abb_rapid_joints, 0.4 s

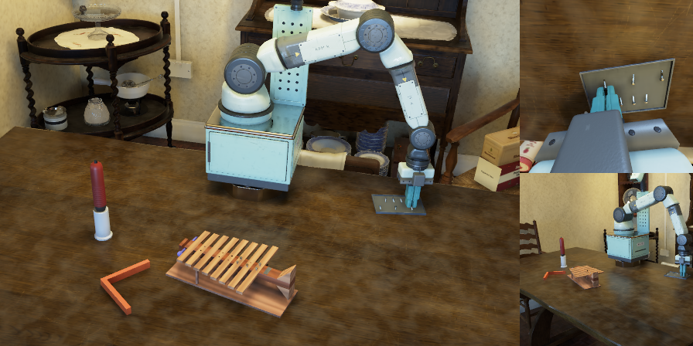R joints -94 62 -3 94 0 23 79, -6 480 16, 5 2 -100, 24 -97 -1, 6. Camera 1684 339 1072, -84 -16 -51, -21 98 4
MoveAbsJ [-94.4,62.0,-3.4,94.0,-0.3,23.4,79.3], vmax, fine, tool0;
g_MoveTo 6.2;

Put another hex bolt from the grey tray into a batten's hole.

MoveAbsJ [-93.5,59.7,-2.9,96.0,-0.7,23.8,78.1], vmax, fine, tool0;
g_MoveTo 0.1;
